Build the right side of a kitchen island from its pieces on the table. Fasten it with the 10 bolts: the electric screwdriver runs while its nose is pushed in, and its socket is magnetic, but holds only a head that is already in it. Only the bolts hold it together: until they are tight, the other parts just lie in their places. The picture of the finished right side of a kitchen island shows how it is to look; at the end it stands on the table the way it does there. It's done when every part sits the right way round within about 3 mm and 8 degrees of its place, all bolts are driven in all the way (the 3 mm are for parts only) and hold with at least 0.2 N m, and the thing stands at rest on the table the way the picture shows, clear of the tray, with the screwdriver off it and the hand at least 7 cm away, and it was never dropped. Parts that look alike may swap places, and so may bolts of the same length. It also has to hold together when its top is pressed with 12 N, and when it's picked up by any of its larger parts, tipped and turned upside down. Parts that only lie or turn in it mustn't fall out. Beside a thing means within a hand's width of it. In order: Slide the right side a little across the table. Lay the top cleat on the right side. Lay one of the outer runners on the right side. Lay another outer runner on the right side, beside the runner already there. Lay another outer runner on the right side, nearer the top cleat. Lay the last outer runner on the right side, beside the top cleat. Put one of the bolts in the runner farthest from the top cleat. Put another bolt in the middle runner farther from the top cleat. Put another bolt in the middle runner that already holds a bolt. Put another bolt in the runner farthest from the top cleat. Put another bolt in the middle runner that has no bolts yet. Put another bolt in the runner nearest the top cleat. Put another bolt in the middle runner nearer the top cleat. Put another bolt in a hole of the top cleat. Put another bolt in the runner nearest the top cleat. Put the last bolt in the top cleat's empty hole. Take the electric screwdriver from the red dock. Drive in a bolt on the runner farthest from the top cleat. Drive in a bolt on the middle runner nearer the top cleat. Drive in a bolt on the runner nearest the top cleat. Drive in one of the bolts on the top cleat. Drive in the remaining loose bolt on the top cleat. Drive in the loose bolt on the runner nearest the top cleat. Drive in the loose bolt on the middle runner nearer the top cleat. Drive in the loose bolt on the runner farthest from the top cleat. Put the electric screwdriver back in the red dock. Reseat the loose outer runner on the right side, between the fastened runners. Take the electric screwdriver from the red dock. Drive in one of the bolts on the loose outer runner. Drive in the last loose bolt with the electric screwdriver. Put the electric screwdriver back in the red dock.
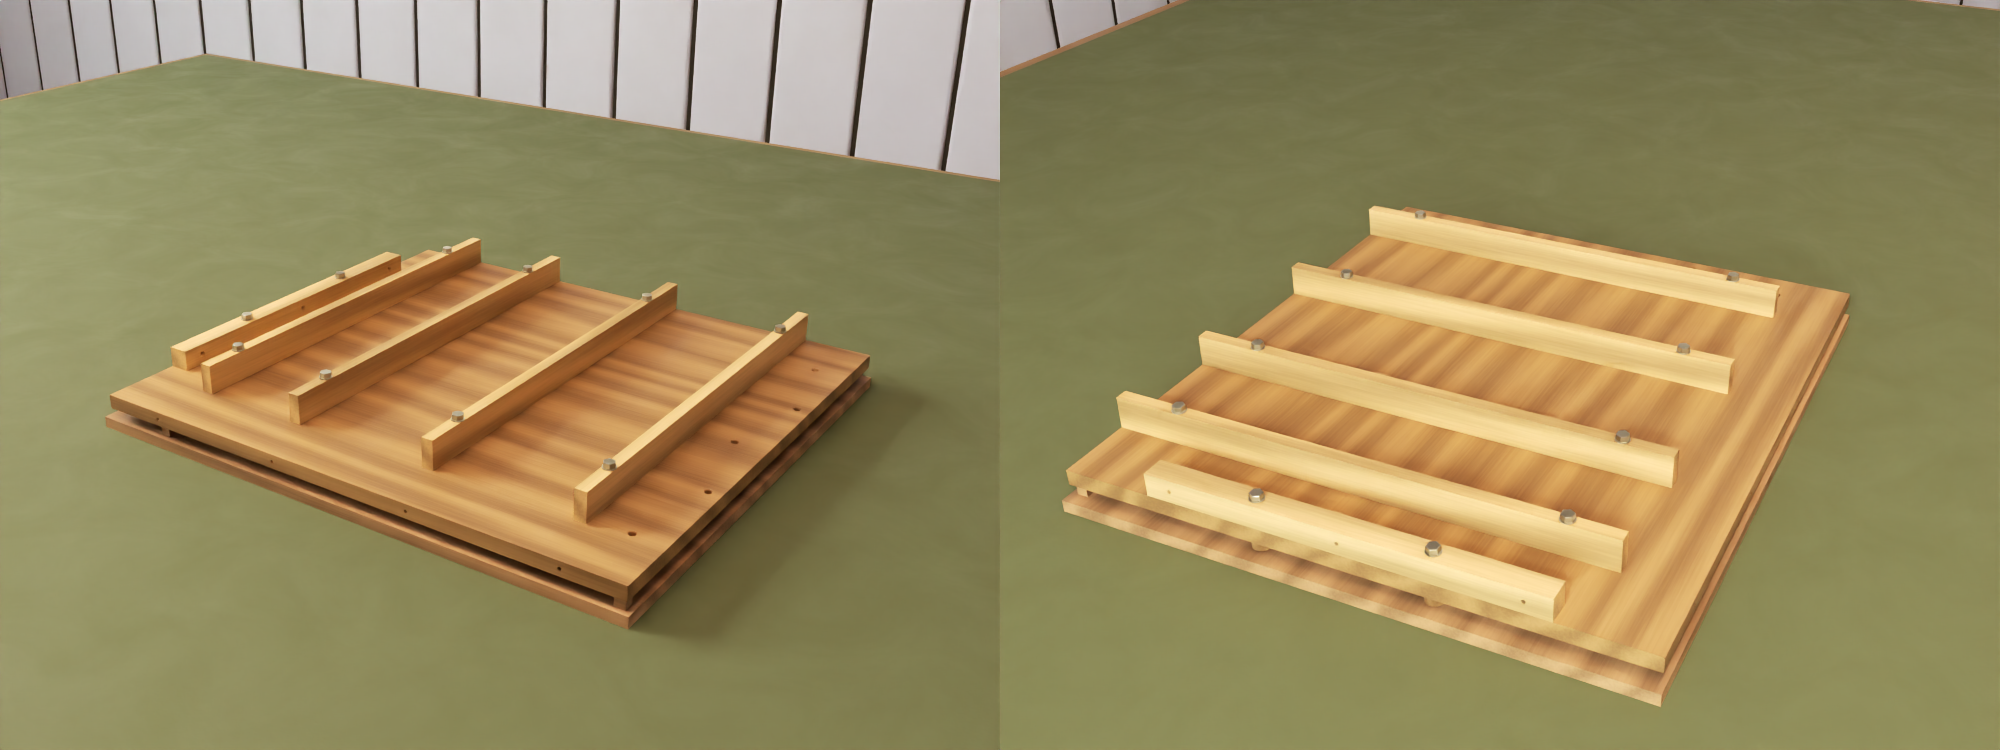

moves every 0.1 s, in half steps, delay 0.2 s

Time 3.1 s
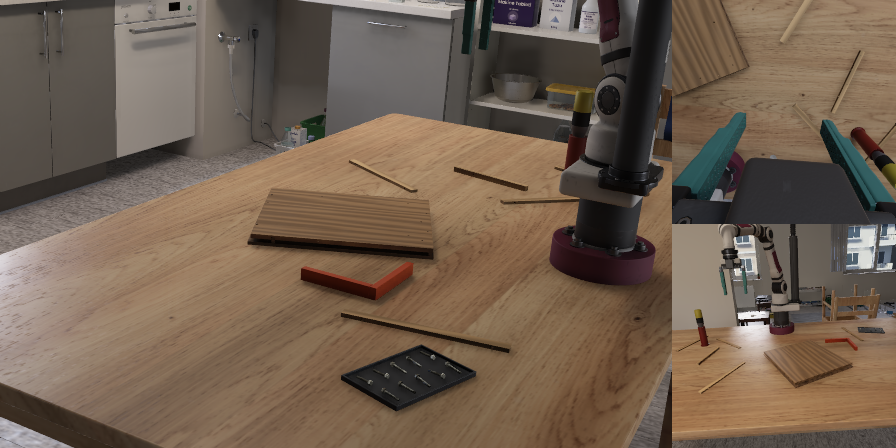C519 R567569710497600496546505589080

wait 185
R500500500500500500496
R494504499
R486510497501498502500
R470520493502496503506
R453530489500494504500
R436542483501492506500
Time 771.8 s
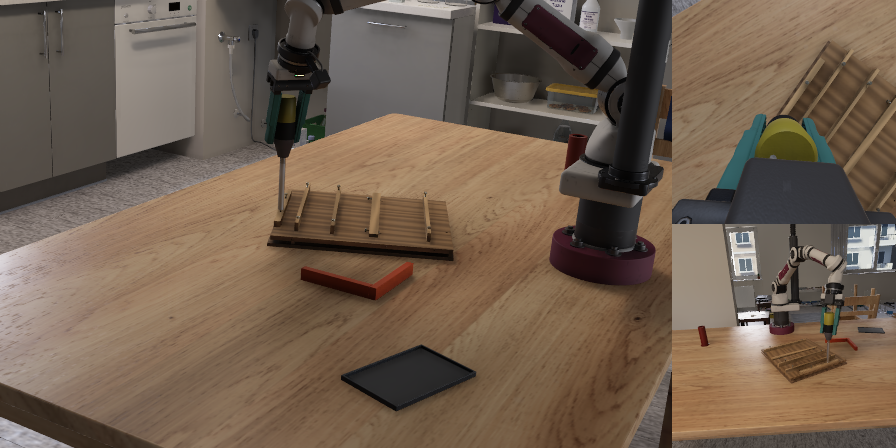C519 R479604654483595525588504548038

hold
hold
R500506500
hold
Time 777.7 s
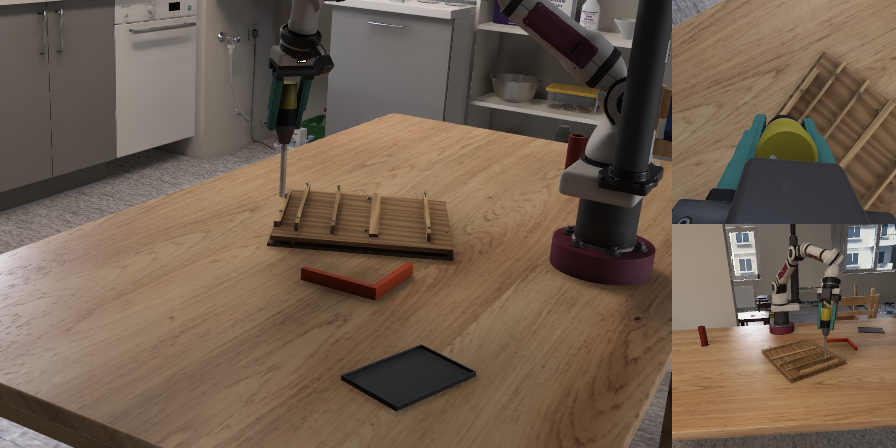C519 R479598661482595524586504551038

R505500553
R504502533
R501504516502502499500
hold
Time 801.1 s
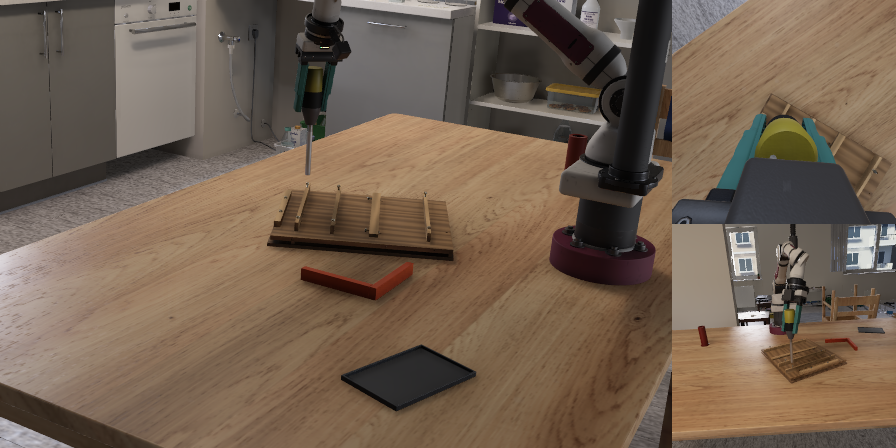C519 R490598690485595526591503540038

R499510498
R500508500
R502508499
R502506499
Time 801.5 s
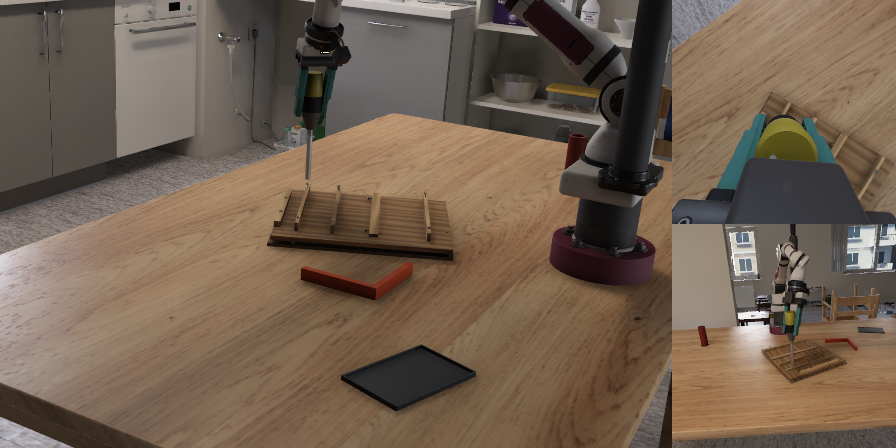C519 R490600690485595526591503540038

R500504500
R500502500
R500502500
R500502500
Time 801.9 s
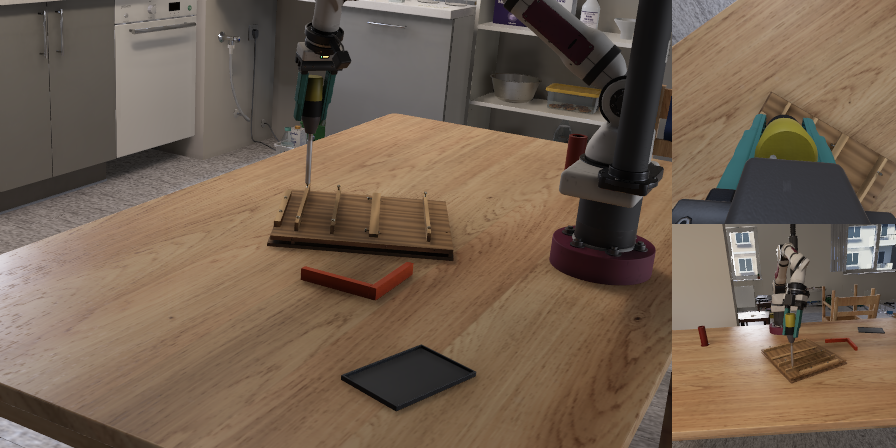C519 R490602690485595526591503540038

R500504500
R502506499
hold
R500506500
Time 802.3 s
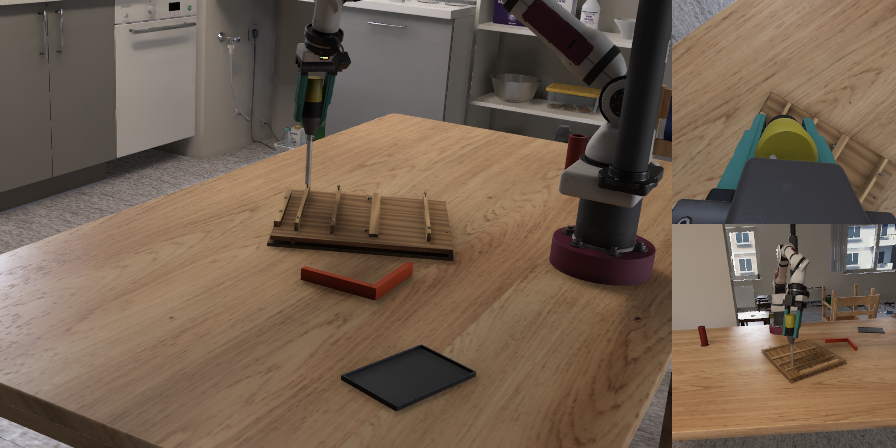C519 R490602690485595527591503540038

hold
hold
hold
R502506499
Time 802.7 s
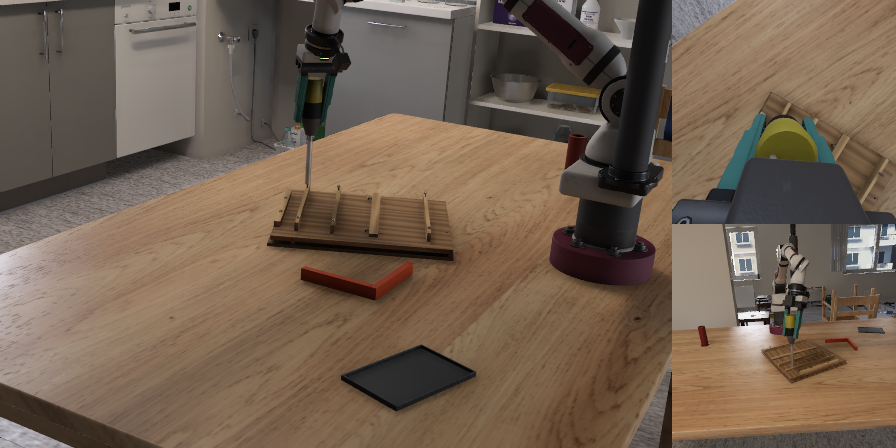C519 R490603690485595527591503540038

hold
R500506500
hold
hold
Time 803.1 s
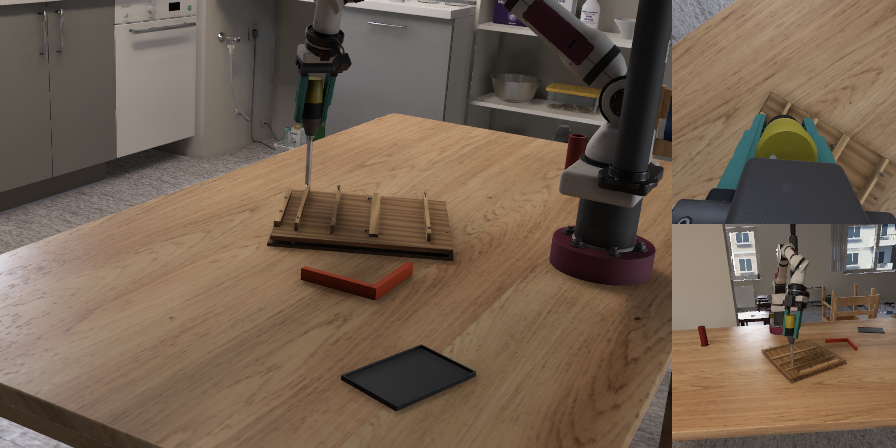C519 R490603690485595527592503540038

hold
R500506500
hold
hold
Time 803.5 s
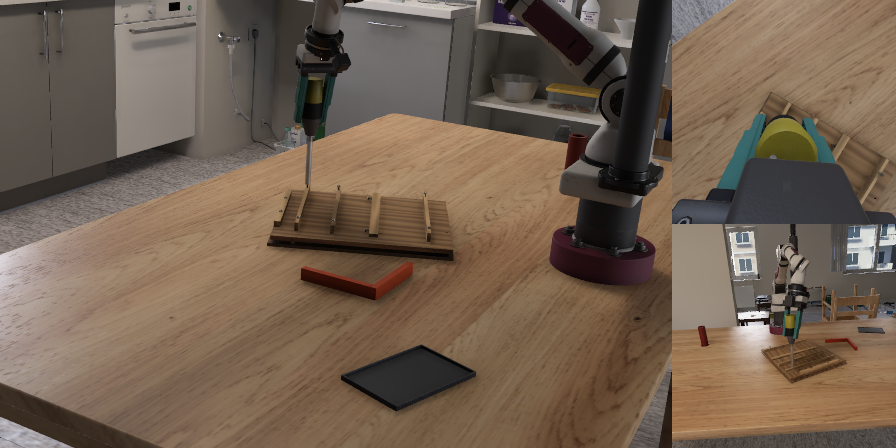C519 R490603690485595527591503540038

hold
hold
R500506500
hold
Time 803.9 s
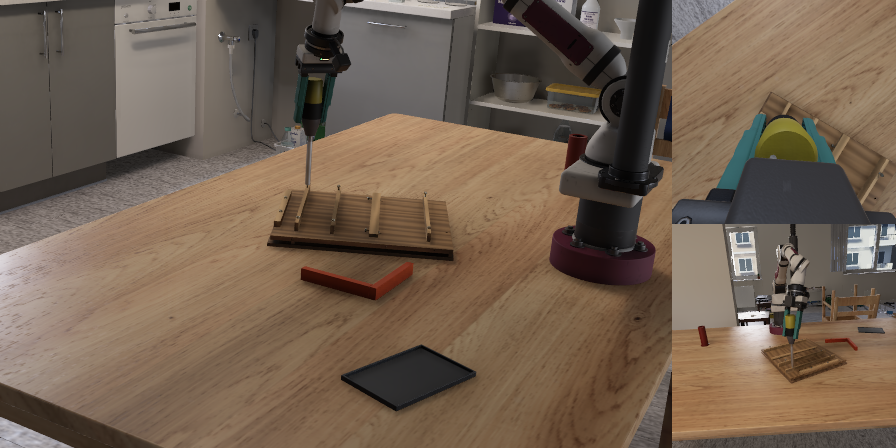C519 R490603690485595527591503540038

hold
R500506500
hold
hold
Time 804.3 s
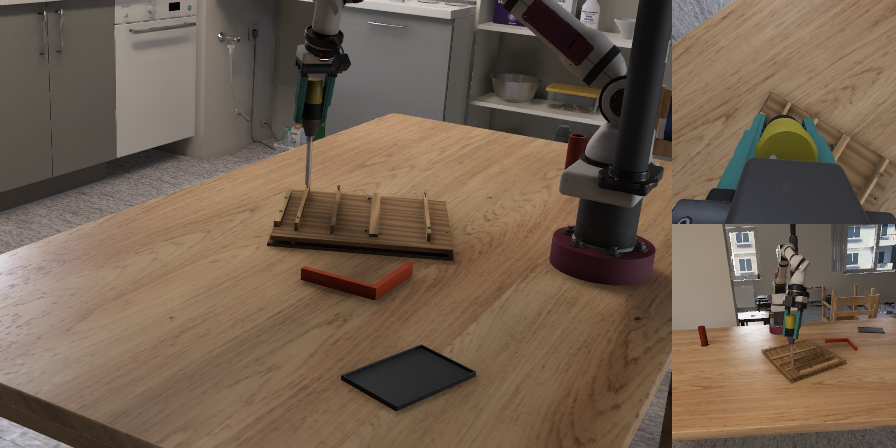C519 R490603690485595527591503540038

hold
R500506500
hold
hold
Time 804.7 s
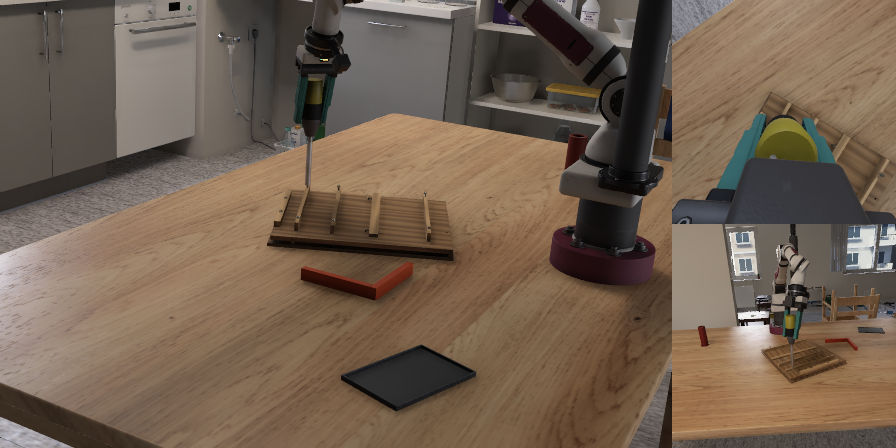C519 R490603690485595527591503540038

R500506500
hold
hold
hold
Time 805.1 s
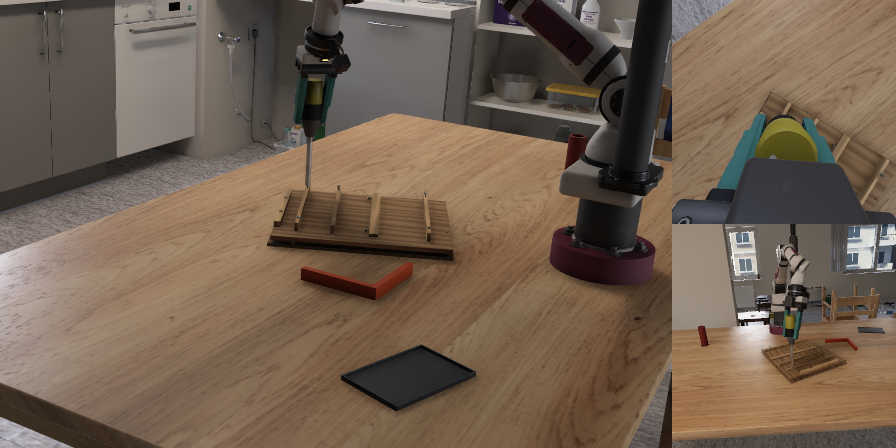C519 R490603690485595526591503540038

R500506500
hold
hold
R502506499
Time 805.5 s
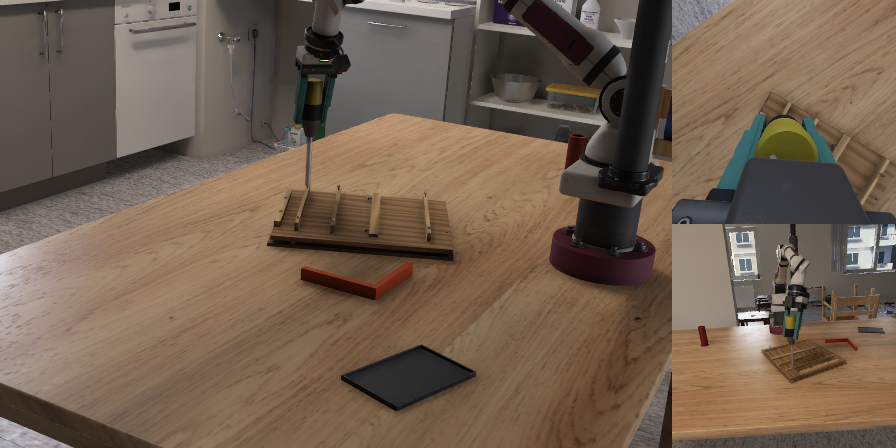C519 R490603690485595526591503540038

hold
hold
hold
R500506500
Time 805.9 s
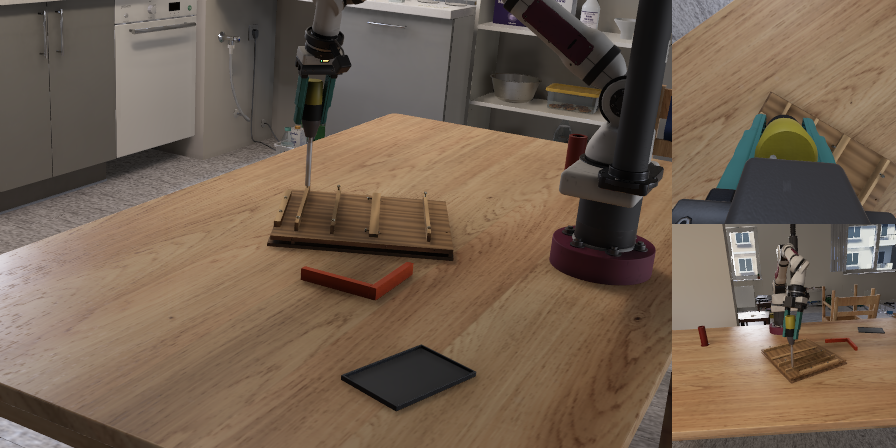C519 R490603690485595527591503540038

hold
hold
hold
R500506500
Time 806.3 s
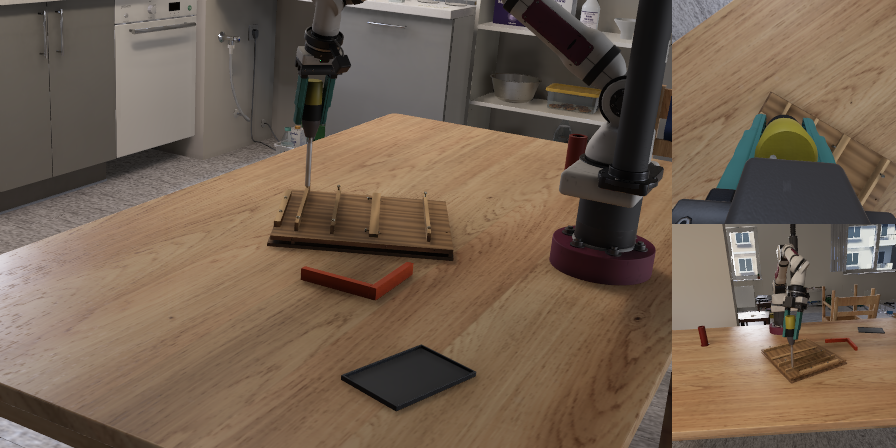C519 R490604690485595527591503540038

hold
hold
R500506500
hold
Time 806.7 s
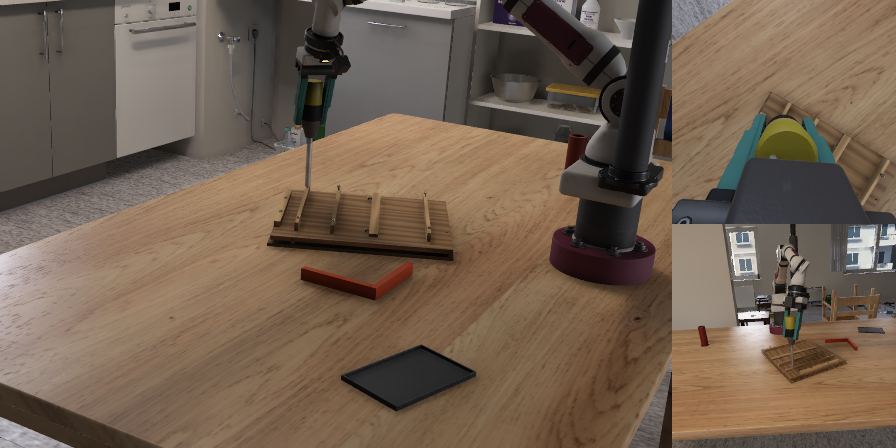C519 R490604690485595527591503540038

R502506499
hold
R500506500
hold
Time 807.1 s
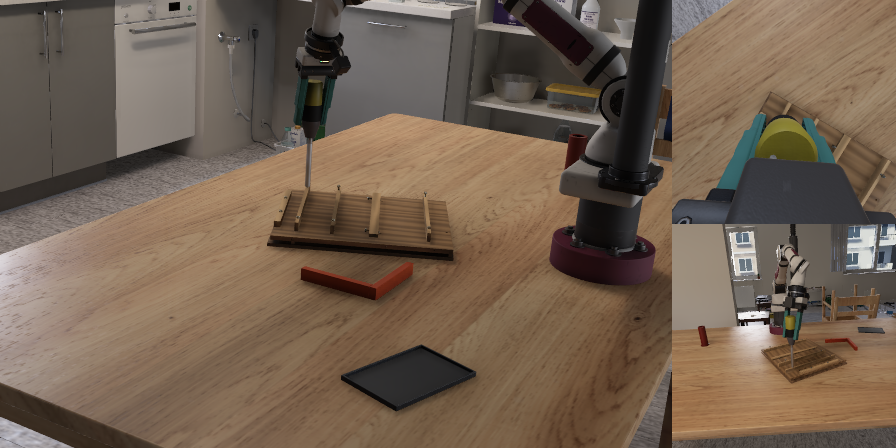C519 R490604690485595527591503540038

hold
hold
hold
R502506499
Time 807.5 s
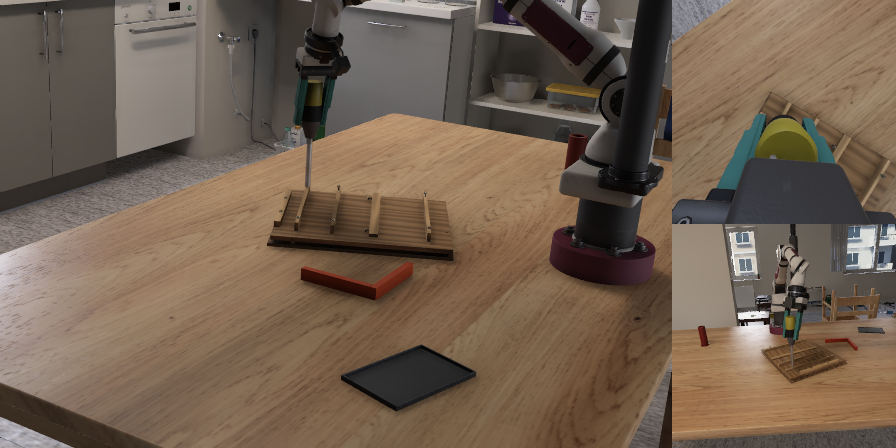C519 R490604690485595527591503540038

hold
R500506500
hold
hold
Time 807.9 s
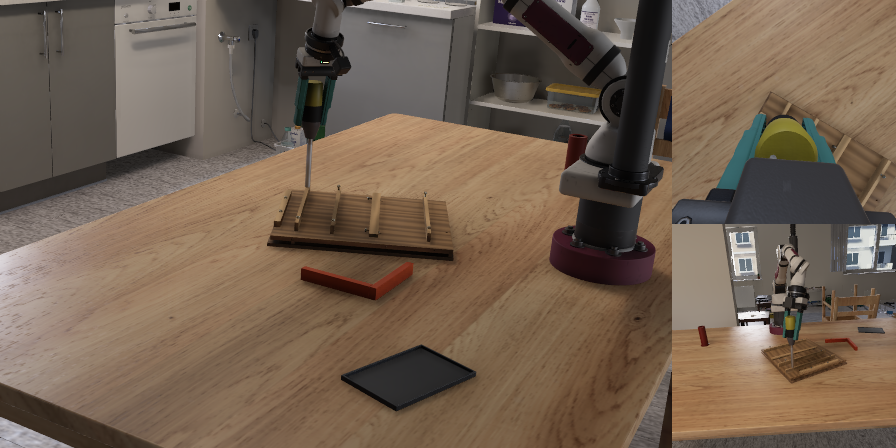C519 R490604690485595527591503540038

hold
R500506500
hold
hold
